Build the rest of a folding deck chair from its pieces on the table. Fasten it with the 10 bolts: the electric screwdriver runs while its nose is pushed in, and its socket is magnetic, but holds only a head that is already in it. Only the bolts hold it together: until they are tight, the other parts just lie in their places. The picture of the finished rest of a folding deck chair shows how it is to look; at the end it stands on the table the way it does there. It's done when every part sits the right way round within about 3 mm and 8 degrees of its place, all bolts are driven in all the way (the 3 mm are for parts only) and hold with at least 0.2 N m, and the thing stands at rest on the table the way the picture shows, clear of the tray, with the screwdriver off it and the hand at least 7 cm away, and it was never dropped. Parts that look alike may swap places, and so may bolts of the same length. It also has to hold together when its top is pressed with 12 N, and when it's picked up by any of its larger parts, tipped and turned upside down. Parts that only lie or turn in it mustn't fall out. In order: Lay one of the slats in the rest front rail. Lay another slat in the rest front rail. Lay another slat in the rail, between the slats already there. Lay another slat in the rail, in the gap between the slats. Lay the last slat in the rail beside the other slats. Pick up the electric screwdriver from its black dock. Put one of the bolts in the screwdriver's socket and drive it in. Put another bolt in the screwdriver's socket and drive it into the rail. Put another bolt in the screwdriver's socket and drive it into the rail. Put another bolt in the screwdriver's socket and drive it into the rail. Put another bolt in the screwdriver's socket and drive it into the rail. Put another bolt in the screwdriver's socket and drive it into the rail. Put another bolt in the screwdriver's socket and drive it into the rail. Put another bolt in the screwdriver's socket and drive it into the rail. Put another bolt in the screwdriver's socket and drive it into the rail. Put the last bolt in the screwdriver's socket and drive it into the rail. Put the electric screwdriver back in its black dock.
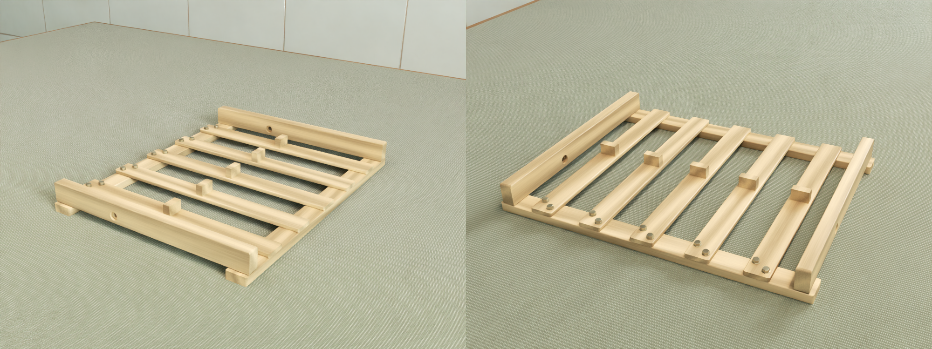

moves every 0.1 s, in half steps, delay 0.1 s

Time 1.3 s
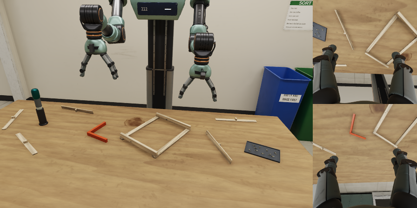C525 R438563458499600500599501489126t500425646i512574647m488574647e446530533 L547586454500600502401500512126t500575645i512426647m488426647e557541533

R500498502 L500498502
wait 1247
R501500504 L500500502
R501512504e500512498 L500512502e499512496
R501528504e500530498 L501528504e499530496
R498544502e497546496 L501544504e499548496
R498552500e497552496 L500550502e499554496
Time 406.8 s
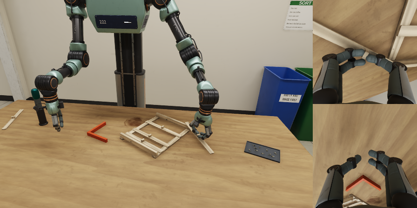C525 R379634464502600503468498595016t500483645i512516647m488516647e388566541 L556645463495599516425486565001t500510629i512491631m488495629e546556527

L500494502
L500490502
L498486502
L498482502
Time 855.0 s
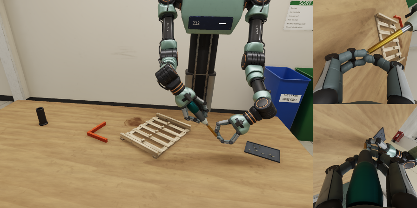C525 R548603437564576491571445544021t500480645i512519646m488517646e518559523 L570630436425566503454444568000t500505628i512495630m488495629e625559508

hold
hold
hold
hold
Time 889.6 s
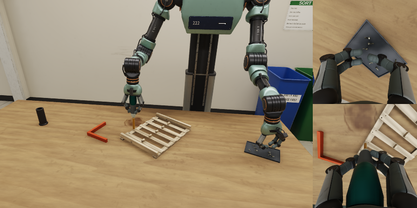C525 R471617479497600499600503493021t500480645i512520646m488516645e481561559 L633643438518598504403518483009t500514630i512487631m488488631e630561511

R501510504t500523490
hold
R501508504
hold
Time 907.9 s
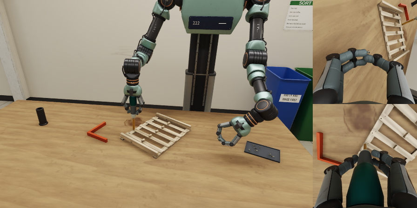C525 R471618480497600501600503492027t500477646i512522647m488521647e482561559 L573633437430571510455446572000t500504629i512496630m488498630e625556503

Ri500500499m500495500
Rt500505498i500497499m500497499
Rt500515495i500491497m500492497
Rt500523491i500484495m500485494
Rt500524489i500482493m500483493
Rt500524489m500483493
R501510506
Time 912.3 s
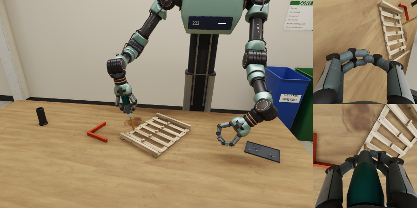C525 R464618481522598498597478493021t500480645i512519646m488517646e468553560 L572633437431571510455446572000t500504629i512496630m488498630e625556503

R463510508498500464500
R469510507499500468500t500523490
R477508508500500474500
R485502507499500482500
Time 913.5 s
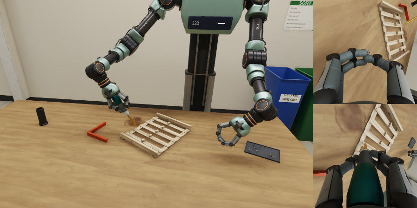C525 R459615480552585496585448494021t500480645i512519646m488517646e461547553 L572633437431571510455446572000t500504629i512496630m488498630e625556503

R589472463497502492500
R595474460497502492500
R597476460495502493500
R597476460495500493500
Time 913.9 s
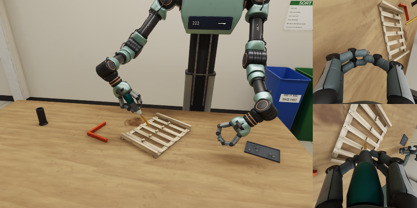C525 R477610472556583494583444494021t500480645i512519646m488517646e467551552 L572633437431571510455446572000t500504629i512496630m488498630e625556503

R599476458495500493500
R600476455497502492500
R600476457497502492500
R599476460497502492500
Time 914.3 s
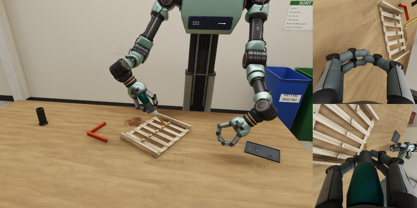C525 R497607463560579491579439495021t500480645i512519646m488517646e477558547 L572633437431571510455446572000t500504629i512496630m488498630e625556503

R601476459495500493500
R601476459495500495500
R601474459495502495500
R599474460497502492500
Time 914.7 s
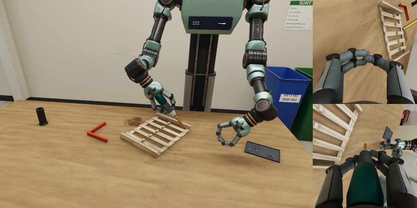C525 R517602454563576488577436497021t500480645i512519646m488517646e492562541 L572633437431571510455446572000t500504629i512496630m488498630e625556503

R589476463497502492500
R576480467497500494500
R559484476497500496500
R540488485498500498500
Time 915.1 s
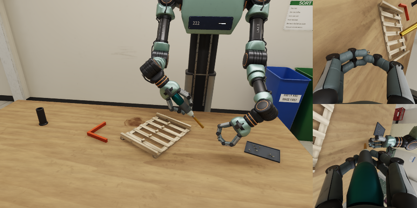C525 R535598446567573486573432497021t500480645i512519646m488517646e506563534 L572633437430571510455446572000t500504629i512496630m488498630e625556503

R521494493498500498500
hold
R500496502
hold
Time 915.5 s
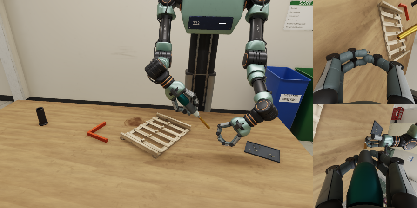C525 R539598444568572486573431498021t500480645i512519646m488517646e510563532 L572633437430571510455446572000t500504629i512496630m488498630e625556503

hold
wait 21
R502500502502504500500
R511512502508514497500 L498496502
R518526501513524494500 L496494503
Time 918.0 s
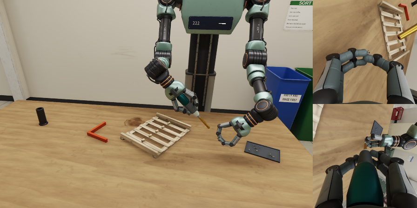C525 R539598444568572485573431497021t500480645i512519646m488517646e510563532 L572633437430571510455446572000t500504629i512496630m488498630e625556503

R526534500517530491500 L495492505
R528534499515530492500 L495492505
R520524501509520494500 L497492505
R512510500 L497492505
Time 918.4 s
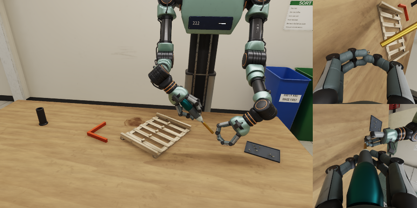C525 R543604444568570481567429479021t500480645i512519646m488517646e514564535 L571633437430571510455446572000t500504629i512496630m488498630e624557504

R504502499 L497494507
L497496505
L498496502
hold
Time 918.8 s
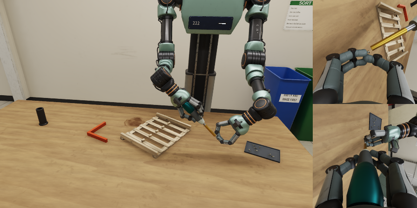C525 R545607443568570478565429473021t500480645i512519646m488517646e515564535 L571632437430571510455446572000t500504629i512496630m488498630e624557505

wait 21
L500496502
L498496500
L496494501
L496494501
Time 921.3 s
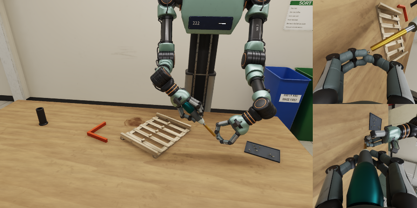C525 R545607443568570478565429473021t500480645i512519646m488517646e515564535 L570631437430571510455446572000t500504629i512496630m488498630e624557505

L496492503
L496492503
L497494505
L497496505
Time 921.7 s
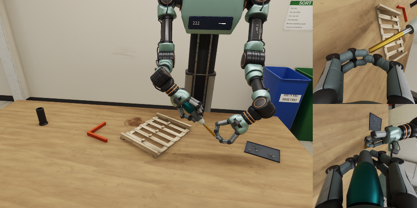C525 R545607443568570479565429473021t500480645i512519646m488517646e515564535 L569630437430571510455446572000t500504629i512496630m488498630e623557505

hold
L498494502
Li500505497
hold
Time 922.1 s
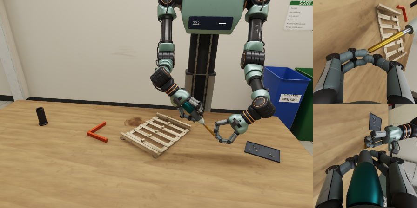C525 R545607443568570478565429473021t500480645i512519646m488517646e515564535 L569630437431571510455446572000t500504629i512496630m488498630e623557505

L498496502
hold
Ri500481492
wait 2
L498496502
hold
Ri500482493
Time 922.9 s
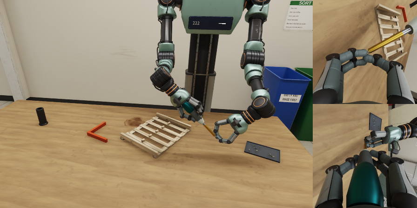C525 R545606443568570478565429473021t500480645i512519646m488517646e515564535 L569630437430571510455446572000t500504629i512496630m488498630e623557505

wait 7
L498498502
hold
hold
hold
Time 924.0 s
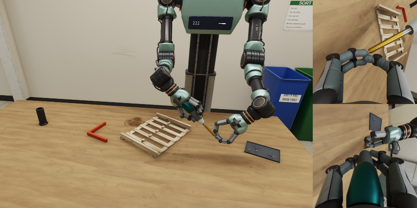C525 R545606443568570478565429473021t500480645i512519646m488517646e515564535 L569630437430571510455446572000t500504629i512496630m488498630e623557505

L501494504
L500494502
hold
L498496500
